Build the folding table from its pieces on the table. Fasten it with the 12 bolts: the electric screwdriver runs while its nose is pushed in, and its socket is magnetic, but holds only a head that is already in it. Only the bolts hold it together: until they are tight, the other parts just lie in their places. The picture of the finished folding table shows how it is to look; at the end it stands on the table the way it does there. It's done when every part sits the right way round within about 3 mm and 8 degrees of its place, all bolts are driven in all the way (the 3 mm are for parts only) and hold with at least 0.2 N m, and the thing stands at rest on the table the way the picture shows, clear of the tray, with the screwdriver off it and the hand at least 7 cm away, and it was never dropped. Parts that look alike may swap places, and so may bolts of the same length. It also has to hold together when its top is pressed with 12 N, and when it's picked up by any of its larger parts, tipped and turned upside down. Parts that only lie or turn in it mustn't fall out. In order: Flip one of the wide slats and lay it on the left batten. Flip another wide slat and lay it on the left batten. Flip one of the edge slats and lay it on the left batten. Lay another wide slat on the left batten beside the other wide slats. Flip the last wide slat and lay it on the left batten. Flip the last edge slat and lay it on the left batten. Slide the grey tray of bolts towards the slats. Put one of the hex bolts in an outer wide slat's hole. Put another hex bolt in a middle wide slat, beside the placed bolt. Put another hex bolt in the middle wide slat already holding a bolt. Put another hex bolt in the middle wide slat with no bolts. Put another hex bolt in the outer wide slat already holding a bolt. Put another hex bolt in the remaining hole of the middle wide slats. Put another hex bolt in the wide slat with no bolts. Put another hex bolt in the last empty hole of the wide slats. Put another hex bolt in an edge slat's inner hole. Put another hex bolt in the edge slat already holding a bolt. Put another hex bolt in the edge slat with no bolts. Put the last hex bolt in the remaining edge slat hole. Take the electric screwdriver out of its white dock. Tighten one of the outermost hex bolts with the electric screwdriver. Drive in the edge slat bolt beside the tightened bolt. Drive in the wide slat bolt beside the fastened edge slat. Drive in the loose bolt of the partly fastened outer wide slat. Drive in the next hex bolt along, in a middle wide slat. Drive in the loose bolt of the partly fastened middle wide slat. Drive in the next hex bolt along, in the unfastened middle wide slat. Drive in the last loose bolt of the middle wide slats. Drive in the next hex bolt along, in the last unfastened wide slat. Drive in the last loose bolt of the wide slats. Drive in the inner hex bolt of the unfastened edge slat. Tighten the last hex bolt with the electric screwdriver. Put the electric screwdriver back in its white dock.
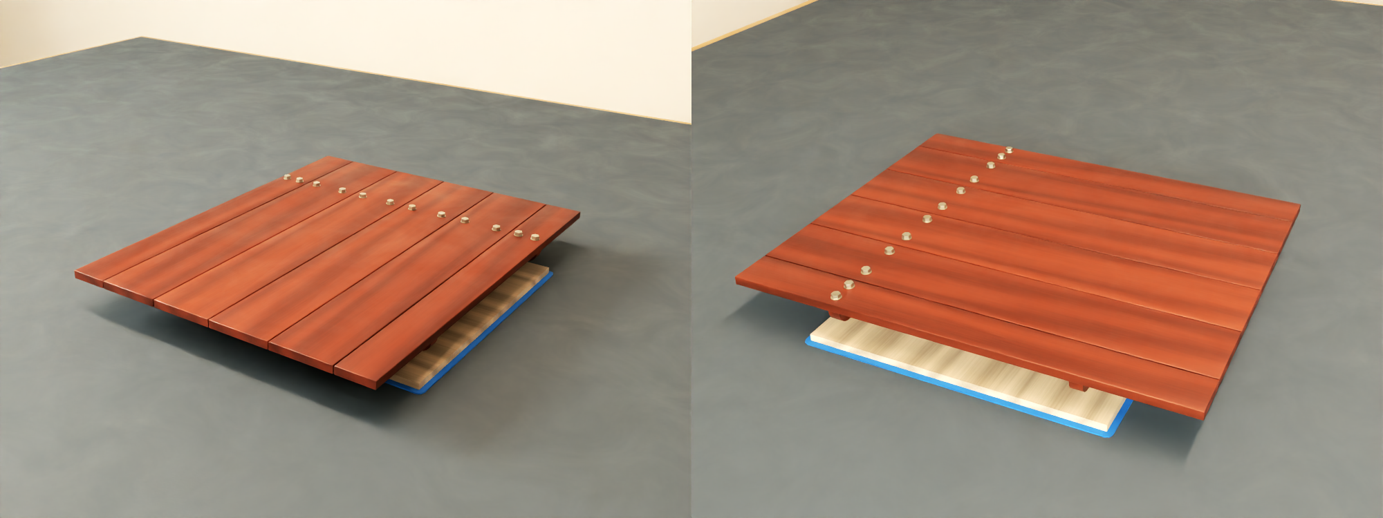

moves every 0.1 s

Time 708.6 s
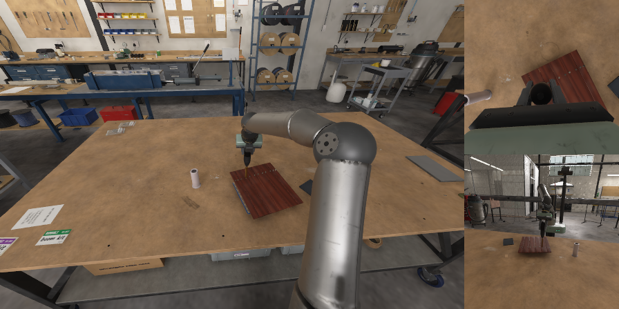C536 R519621422502590543600500494033e552546319

hold
hold
R500505500
hold
hold
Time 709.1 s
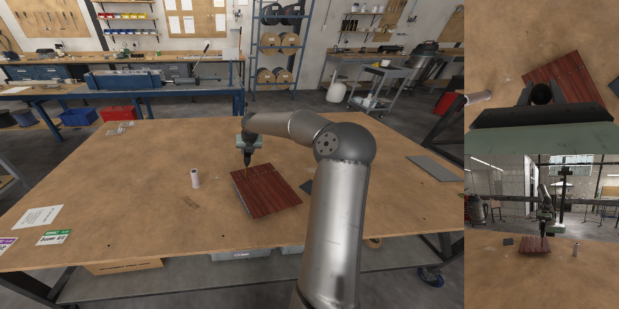C536 R519621423502591542600500494033e552546319

hold
hold
hold
R500505500
hold
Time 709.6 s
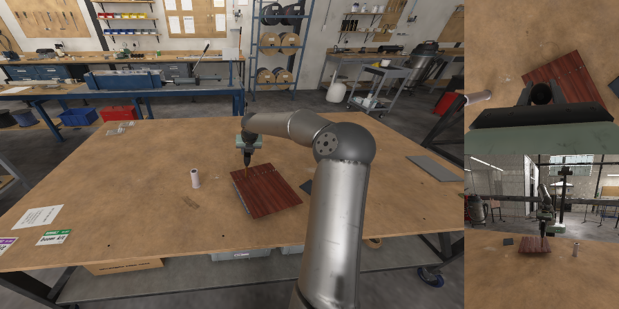C536 R519621423502591542600500494033e552547319

hold
hold
hold
hold
hold
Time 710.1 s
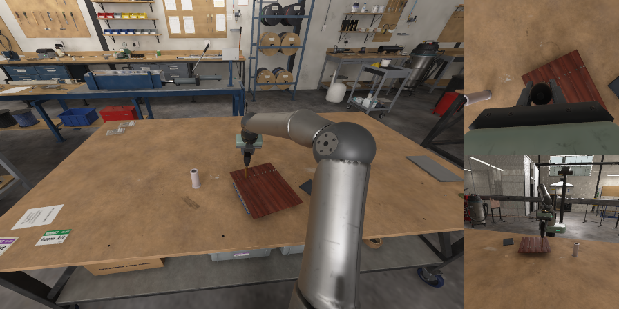C536 R519621423502591542600500494033e552547319

R500505500
hold
hold
R501504500
hold
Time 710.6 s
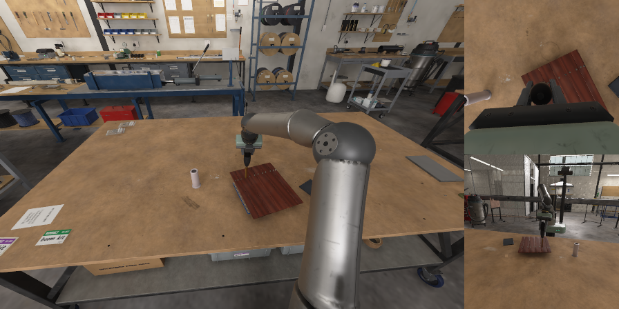C536 R519622423502591542600500494033e552547319

hold
hold
hold
R500504500
hold
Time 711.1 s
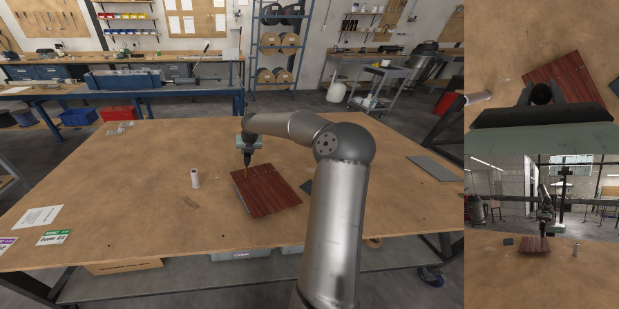C536 R519622423502591542600500494033e552547319

hold
hold
hold
hold
hold
hold
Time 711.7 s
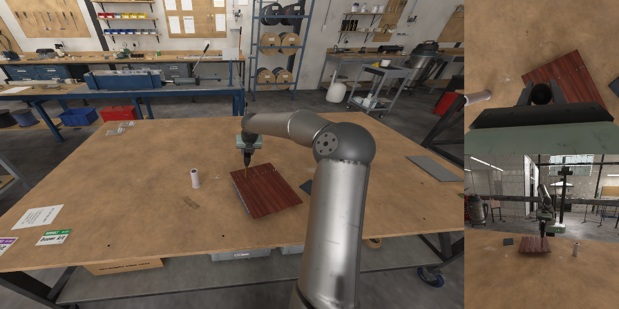C536 R519622423502591542600500494033e552547319

hold
hold
hold
hold
hold
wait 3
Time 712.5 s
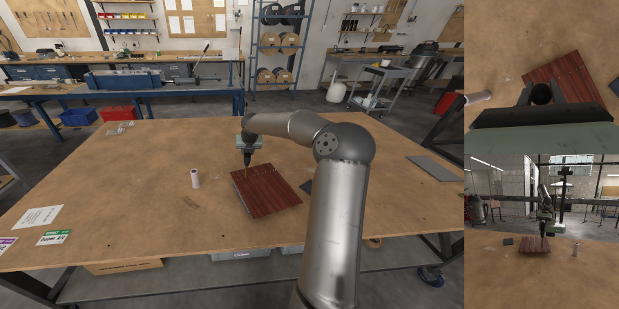C536 R519622423502591542600500494033e552547319

hold
hold
hold
hold
hold
